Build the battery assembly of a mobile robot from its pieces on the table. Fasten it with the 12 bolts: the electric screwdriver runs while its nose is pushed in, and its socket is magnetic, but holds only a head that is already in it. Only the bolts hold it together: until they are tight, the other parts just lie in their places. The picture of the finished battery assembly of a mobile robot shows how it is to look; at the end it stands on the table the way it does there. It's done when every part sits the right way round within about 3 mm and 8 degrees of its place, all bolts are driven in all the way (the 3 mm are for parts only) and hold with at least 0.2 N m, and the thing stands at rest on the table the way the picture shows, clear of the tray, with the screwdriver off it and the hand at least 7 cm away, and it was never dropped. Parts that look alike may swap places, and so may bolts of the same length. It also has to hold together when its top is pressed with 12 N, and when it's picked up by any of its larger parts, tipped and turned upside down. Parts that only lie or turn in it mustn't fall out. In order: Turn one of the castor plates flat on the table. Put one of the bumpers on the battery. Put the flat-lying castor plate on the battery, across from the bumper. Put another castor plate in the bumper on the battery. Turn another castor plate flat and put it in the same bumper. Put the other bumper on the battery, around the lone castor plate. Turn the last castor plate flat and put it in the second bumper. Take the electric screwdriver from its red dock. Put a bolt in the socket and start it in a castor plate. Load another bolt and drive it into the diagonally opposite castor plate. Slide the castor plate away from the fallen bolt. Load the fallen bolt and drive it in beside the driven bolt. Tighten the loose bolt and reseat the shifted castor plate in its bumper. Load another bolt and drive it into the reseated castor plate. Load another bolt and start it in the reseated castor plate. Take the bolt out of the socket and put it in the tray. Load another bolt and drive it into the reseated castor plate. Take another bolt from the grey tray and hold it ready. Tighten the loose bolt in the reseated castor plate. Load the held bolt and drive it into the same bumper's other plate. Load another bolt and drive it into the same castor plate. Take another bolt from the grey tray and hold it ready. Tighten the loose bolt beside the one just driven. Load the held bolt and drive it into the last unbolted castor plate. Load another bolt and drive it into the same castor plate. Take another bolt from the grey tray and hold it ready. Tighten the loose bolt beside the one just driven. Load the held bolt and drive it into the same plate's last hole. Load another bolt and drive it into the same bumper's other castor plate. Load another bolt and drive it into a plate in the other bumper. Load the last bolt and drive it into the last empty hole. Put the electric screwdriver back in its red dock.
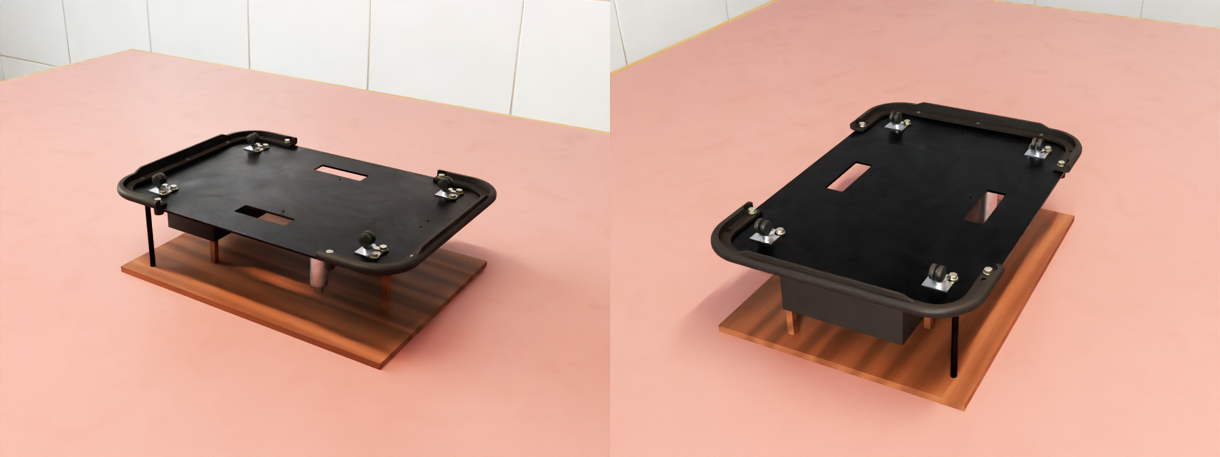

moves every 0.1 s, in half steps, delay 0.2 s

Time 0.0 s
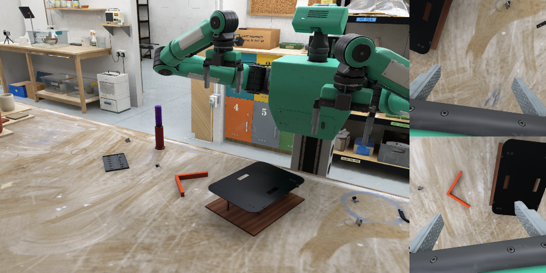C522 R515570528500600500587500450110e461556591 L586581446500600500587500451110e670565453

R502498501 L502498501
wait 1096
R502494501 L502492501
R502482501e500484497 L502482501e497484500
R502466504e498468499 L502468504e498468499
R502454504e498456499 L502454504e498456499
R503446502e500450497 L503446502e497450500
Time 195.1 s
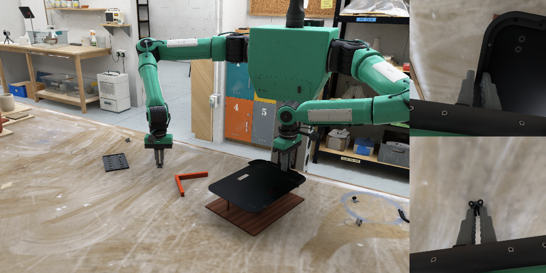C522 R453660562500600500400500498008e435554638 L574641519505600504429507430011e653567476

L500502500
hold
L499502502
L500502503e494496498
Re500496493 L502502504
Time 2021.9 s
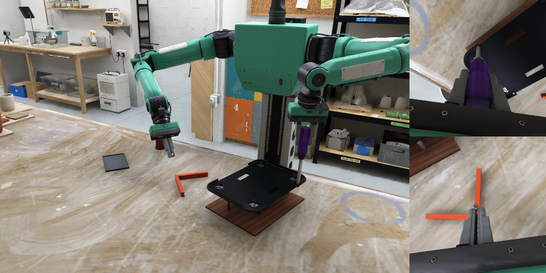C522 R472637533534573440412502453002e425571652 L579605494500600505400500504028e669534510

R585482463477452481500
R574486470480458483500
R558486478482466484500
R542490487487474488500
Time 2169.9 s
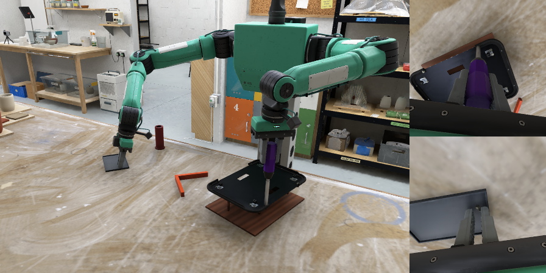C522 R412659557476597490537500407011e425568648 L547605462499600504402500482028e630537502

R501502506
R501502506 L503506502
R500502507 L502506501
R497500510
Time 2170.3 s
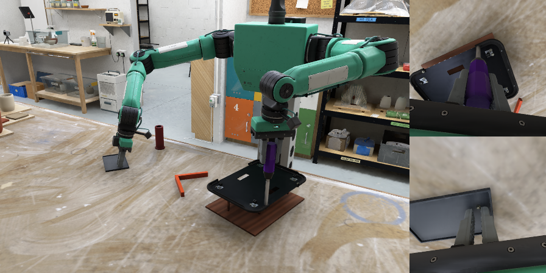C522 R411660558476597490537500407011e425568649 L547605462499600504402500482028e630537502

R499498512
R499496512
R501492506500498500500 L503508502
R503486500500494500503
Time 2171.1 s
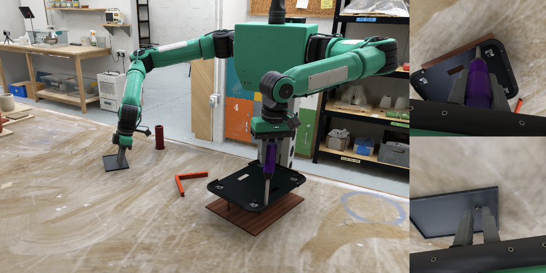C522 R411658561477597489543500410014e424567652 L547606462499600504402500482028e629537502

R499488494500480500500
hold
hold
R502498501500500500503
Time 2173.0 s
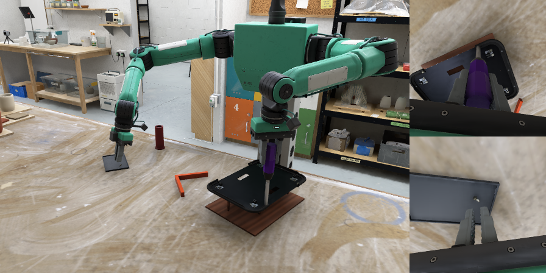C522 R410655559480597484564500423010e424565654 L547606462500600504402500482028e629537502

R503498500500500500503
R503498500500500500503
R502498501499500502503
R502498501499500502503
R502498501500500500503
R501498498500500500503
R501498498500500500497
R502498501
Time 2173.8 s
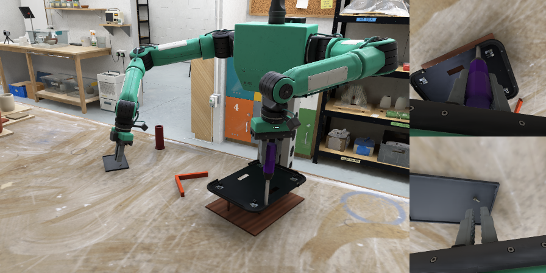C522 R410655559480597483564500423013e424565654 L547606462500600504402500482028e629537502

hold
hold
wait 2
R503498500500500500503
R503498500500500500503
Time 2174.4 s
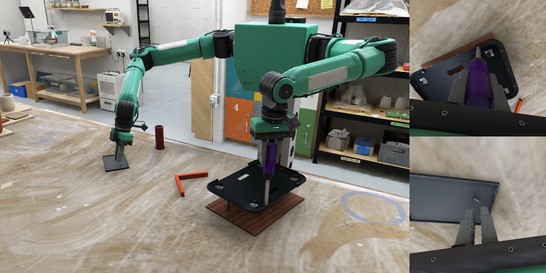C522 R410655559480597483564500423010e424565654 L547606462500600504402500482028e629537502

R502498501500500500497
hold
hold
hold
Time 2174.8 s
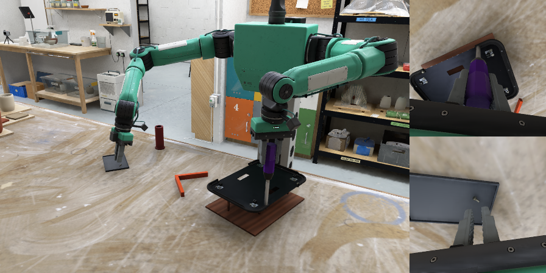C522 R410655559480597483564500423009e424565654 L547606462500600504402500482028e629537502

hold
hold
R503496500500500500503
R503496500500500500503
R503498500500500500497
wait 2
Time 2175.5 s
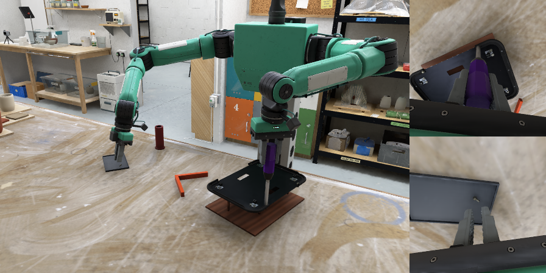C522 R410655559480597483564500423013e424565654 L547606462500600504402500482028e629537502

hold
hold
hold
hold
hold
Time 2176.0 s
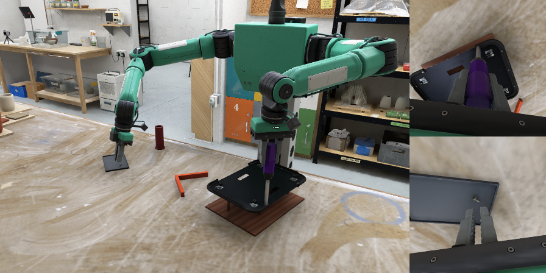C522 R410655559480597483564500423009e424565654 L547606462500600504402500482028e629537502

hold
hold
hold
hold
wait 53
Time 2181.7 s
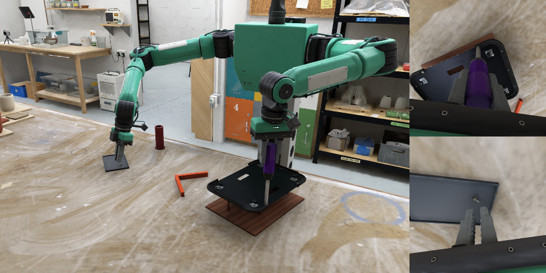C522 R410655559480597483564500423009e424565654 L547606462500600504402500482028e629537502

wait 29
L503506500
L503502500
L502498501
L502494501
L503494502
L503490502
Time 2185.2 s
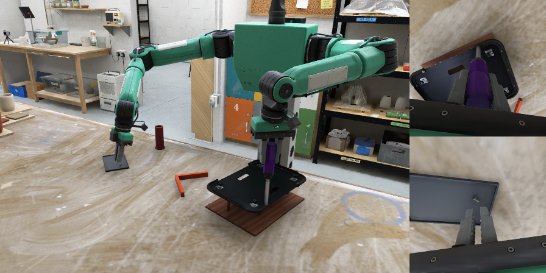C522 R410655559480597483564500423009e424565654 L547605462500600504402501482028e629537502

L503488502
L502484501
L502486501
L503486502
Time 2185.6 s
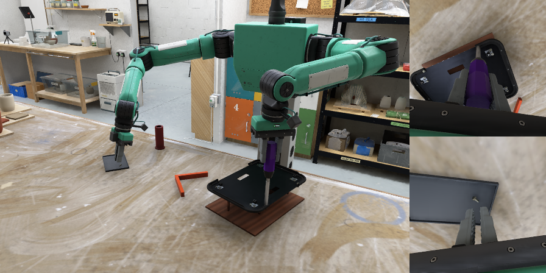C522 R410655559480597483564500423009e424565654 L547604462499600504402500482028e630536502

L503486502
L502486501
L502486501
L502486501
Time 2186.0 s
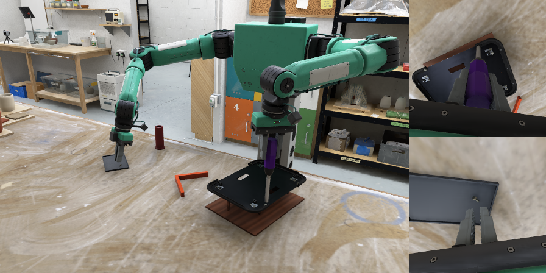C522 R410655559480597483564500423009e424565654 L547602462500600504402500482028e630535502

L503486502
L503486502
L503486500
L502486501
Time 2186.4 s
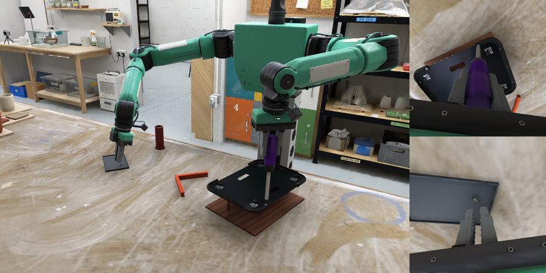C522 R410655559480597483564500423009e424565654 L547599462499600504402500482028e630534502

L500486503
L503486502
L504488501
hold
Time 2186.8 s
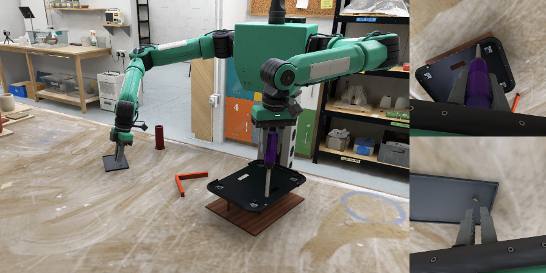C522 R410655559480597483564500423009e424565654 L547597462499600504402500482028e630533502

L502496501
hold
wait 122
R502498501500496500500
R502500501500490500500
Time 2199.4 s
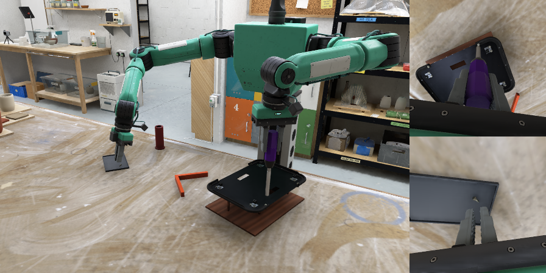C522 R410655559480597483564500423009e424565654 L547596462500600504402500482028e630533502

R502502501499480502500
R503504500499470502500
R503504500500464500500
R503506500500460500500
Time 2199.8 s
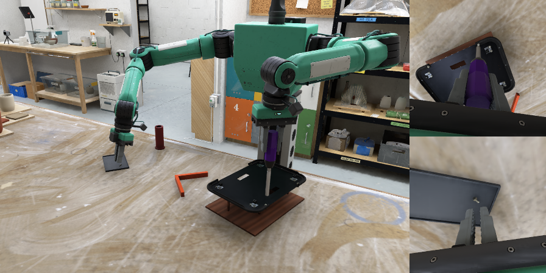C522 R410656559482597481572500431009e424565655 L547596462499600504402500482028e630533502

R504506501500460500500
R504506501500466500500
R503508502500474500500
R502510501499482502500
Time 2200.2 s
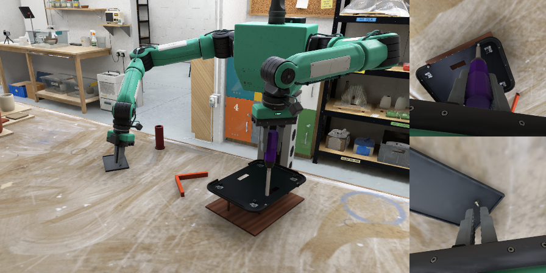C522 R410657558488597477589500454009e424566656 L547596462500600504402500482028e630533502

R502510501500490500500
R504508501
hold
R502500501
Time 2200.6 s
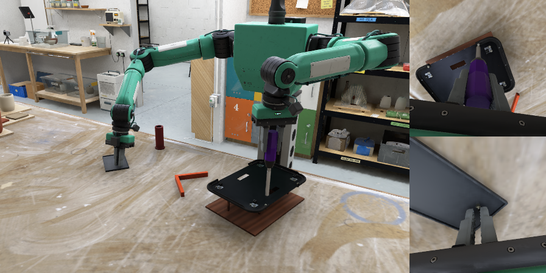C522 R410660558491597476594500465009e424567656 L547596462500600504402500482028e630533502

hold
R502498501499500502497
hold
hold
R500498500500500500497
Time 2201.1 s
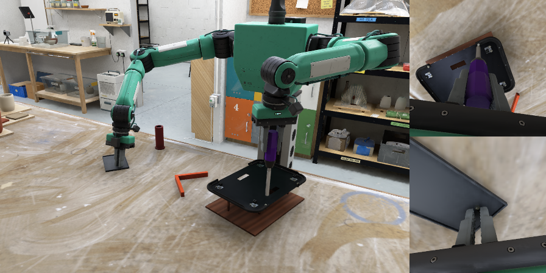C522 R411661558491597476594500465009e424567656 L547596462499600504402500482028e630533502

hold
R502498501
R503498502500500500506
hold
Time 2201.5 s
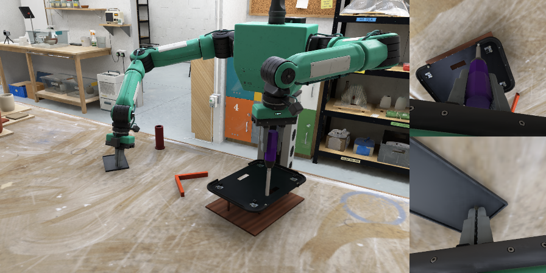C522 R410661558491596475594500465001e424567656 L547596462499600504402500482028e630533502

hold
hold
hold
hold
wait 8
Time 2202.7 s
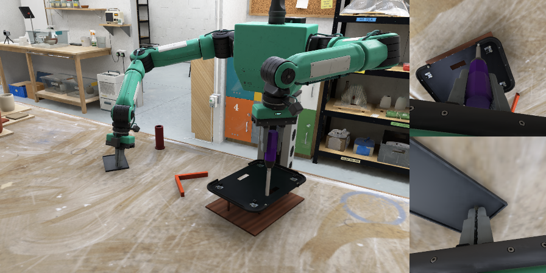C522 R411661558491597475594500465002e424567656 L547596462499600504402500482028e630533502

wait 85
R502494501
R502490501
R503480500500502500500
R506474499e498486493
R514468498504506498500
R524464495509512494500
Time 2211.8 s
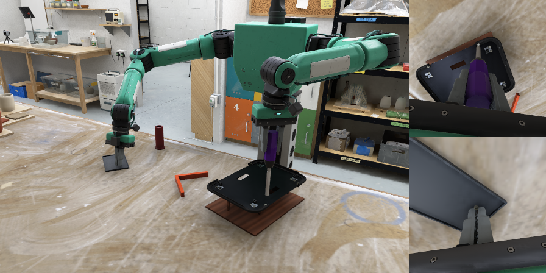C522 R411659558491597476593500464002e424566657 L547596462500600504402500482028e630533502

R538466489514520491500
R552470484520528487500
R565474479525536483500
R575476476527542480500
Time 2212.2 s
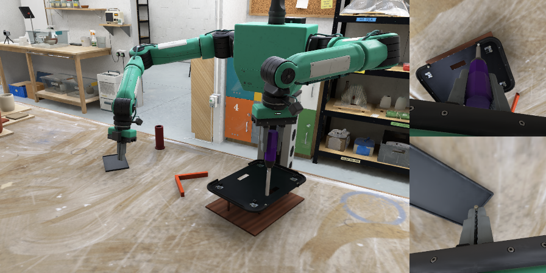C522 R415652557493598482590498456002e423563653 L547596462500600504402500482028e630533502

R581478475528544476500
R583478475527546473500
R587478473524548471500
R590480472523548469500
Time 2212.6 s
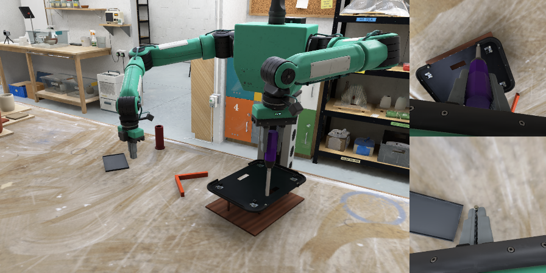C522 R431647552505600502572497431002e426563640 L547596462500600504402500482028e630533502

R590484472519546467500
R591484471516548465500e519522464
R589482467510548463500
R589480461507548463500
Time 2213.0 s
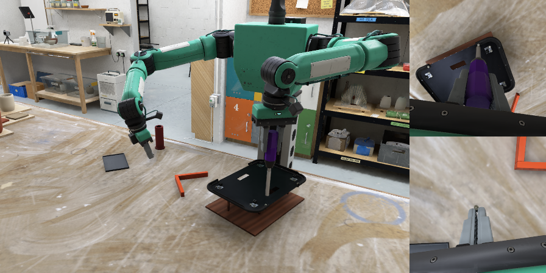C522 R450643545531594513542499409002e430567629 L547596462499600504402500482028e630533502

R590478459504548461500
R590476459501548461500
R589474461496548462500e504534515
R587474460493548462500
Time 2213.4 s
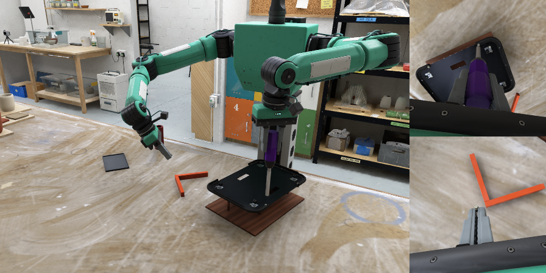C522 R469639537559581503507499400002e432572626 L547596462499600504402500482028e630533502

R580476459492546464500
R573484462489540467500
R561484465489534474500
R545484473491528481500
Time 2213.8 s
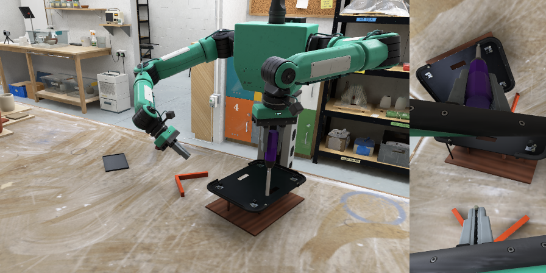C522 R488634528576561477472499404002e433580631 L547596462499600504402500482028e630533502

R529486484492520487500
R519494491494512491500
R510496497498506496500
hold
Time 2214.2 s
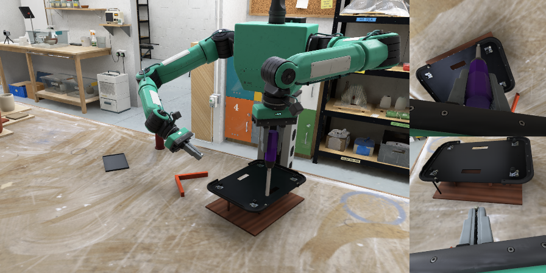C522 R498632522577547458452500412002e435586634 L547596462499600504402500482028e630533502

hold
hold
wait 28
L497494508
L492492514
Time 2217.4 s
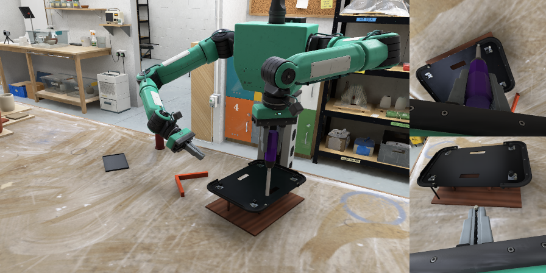C522 R499631521577546455450500414002e435587634 L547596462499600504402500482028e630533502

L484490525
L475490537500498500500
L465490551
L456488562502498501500
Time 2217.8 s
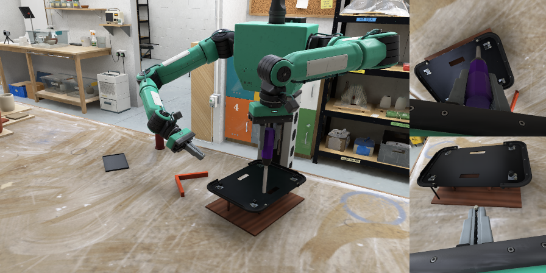C522 R499631521577546455450500413002e435587634 L544595465499600504402500482028e629532502

L449484572502498501500
L443484580500496500500
L439482582e448482509
Re499498494 L437482582500498500500
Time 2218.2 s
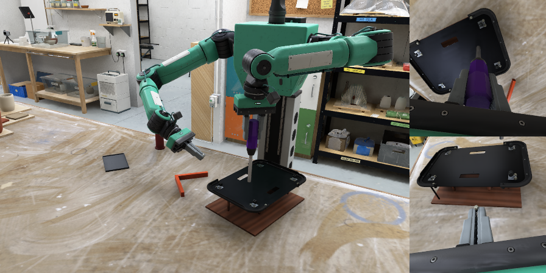C522 R499631521577546455450500413002e435587634 L534593479499600504402500480028e625530503

L434482583500496500500
L435482584
L439484582502498501500
L439486582502496501500
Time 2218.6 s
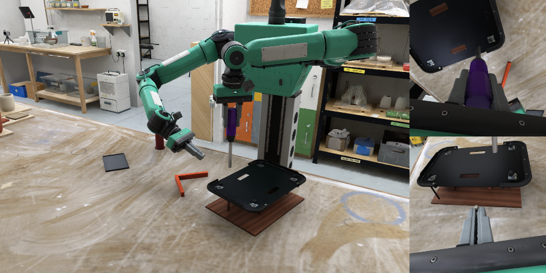C522 R499631521577546455450500414002e434587634 L519590496499600504403500477028e614526505

L444490576
L450490568499498502500
L461490556499498502500
L469488545500498500500
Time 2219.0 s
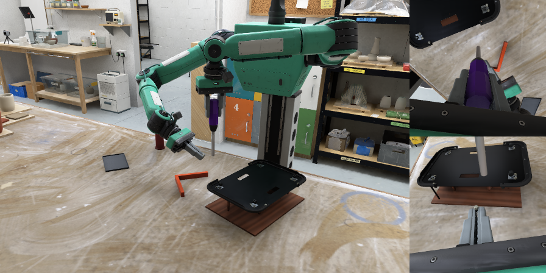C522 R499631521577546455450500413002e434587634 L506588513499600505403500475028e601524508

L480490530
L490492520
L497494510
hold
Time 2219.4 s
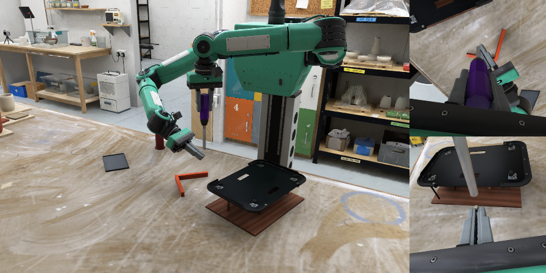C522 R499631521577546455450500413002e434587634 L499587521499600504403500474028e593523511

hold
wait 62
L504498501
L506504502
L506510502
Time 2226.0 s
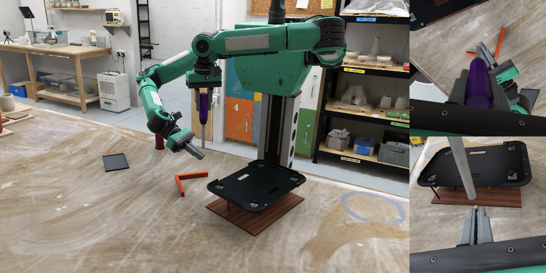C522 R499631521577546455450500414002e434587634 L499586522499600504403500474028e592523512

L504514501
L503516500
L503512500
L503504500
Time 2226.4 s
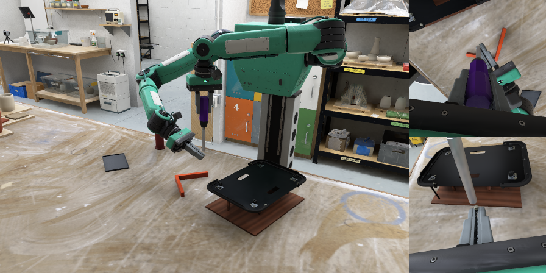C522 R499631521577546455450500414002e434587634 L499590522499600504403500474028e593524511

L503500500
L503500500
hold
L503498502500498500500
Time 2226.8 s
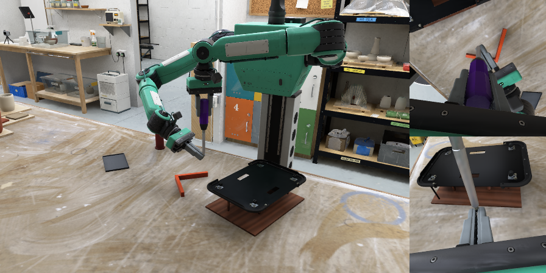C522 R499631521577546455450500413002e434587634 L499591522499600504403500474028e592525511

L505496504500496500500
L502496504500494500500
L499496502499492502500
L498498499499492502500
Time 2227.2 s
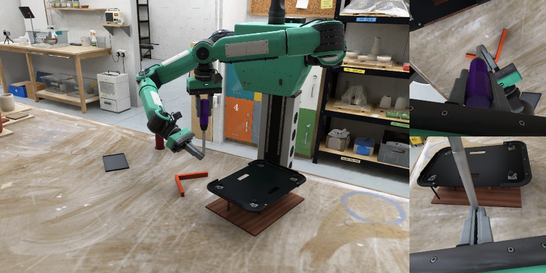C522 R499631521577546455450500413002e434587634 L499592522499600504404500472028e593526511

L501498498500496500500
L506498502500502500500
L508496506500510500500
L505496506500518500500
